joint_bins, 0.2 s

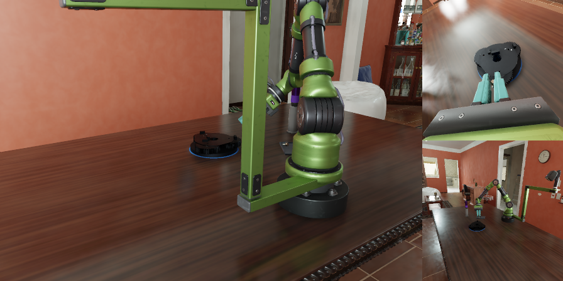R joints 34 30 -4 113 33 81 21, 376 -81 862, 31 71 -64, 89 -44 -7, 13. Camera -494 604 1175, 80 -51 -33, -54 -84 0

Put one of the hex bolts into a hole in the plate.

139 140 145 125 142 139 82 0
